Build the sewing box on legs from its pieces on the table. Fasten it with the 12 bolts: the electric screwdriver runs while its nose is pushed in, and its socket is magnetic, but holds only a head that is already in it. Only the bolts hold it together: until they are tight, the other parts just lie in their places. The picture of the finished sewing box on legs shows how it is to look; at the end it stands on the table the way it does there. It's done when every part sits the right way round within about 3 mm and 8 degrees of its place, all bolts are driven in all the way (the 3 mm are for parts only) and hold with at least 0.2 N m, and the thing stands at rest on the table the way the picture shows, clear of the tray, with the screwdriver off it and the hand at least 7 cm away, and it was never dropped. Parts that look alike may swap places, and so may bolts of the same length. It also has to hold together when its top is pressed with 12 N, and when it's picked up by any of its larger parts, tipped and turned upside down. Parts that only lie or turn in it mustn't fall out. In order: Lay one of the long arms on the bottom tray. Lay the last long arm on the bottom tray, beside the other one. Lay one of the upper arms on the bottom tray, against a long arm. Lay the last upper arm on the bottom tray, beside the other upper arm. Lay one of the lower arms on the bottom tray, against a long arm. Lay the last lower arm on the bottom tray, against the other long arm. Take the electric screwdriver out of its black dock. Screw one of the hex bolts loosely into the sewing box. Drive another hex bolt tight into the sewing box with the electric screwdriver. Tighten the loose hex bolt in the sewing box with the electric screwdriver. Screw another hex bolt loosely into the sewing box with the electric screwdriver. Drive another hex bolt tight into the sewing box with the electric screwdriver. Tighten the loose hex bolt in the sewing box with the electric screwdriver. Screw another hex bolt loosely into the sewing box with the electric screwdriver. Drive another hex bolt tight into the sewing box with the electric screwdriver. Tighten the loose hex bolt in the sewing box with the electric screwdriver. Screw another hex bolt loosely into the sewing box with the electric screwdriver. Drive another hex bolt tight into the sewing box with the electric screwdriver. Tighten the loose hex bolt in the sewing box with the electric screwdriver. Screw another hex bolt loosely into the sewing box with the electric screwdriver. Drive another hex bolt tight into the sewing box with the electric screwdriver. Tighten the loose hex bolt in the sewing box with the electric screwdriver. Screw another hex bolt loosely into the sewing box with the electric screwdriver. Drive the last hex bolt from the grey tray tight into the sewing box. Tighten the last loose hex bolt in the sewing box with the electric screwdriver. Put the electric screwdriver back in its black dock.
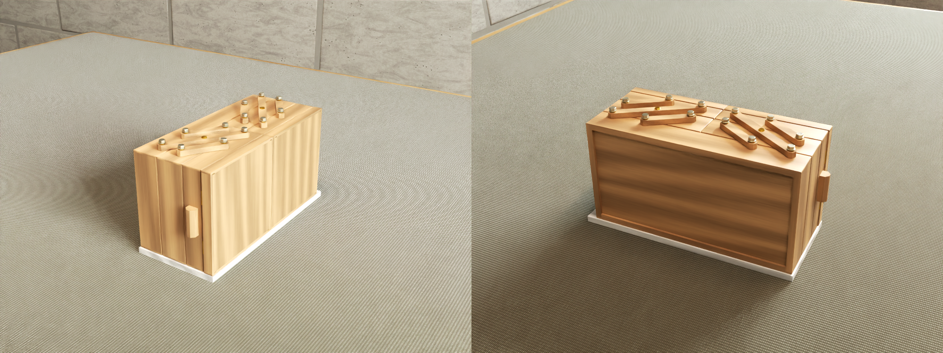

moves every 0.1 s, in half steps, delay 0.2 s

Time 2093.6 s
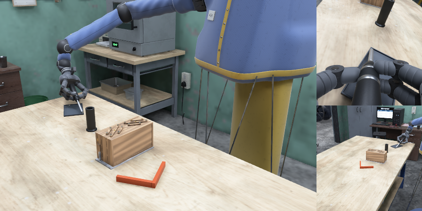C522 R393635621542548423426468440015t500476659i515515658m485513660e451535730

R504498498484484528500
R504496498486484528500i500493498
R504496496486486528500
R506496498486486530500m500487491
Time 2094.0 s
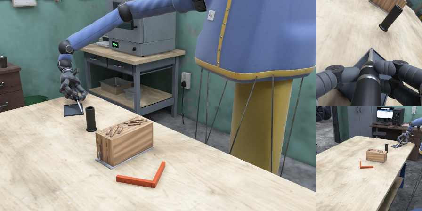C522 R393635621541547422442447438015t500476659i515515658m485513659e451534731

R506498500486486530500
R504498498484486528500
R504498496484486528500t500512494m500488492
R502496496486486526500
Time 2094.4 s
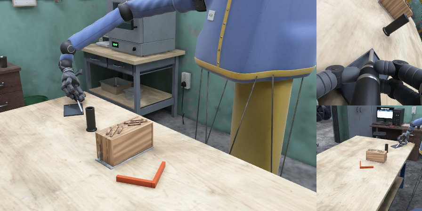C522 R393635621539546420460431440016t500476660i515515658m485513659e453534732

hold
R504498498498498504500
R504498498
hold
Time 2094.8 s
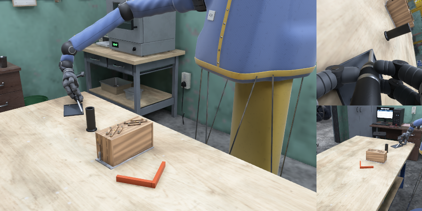C522 R393635621539545420475421444015t500476659i515515658m485513659e453533733

R504496496502500500500e516592484
hold
hold
hold
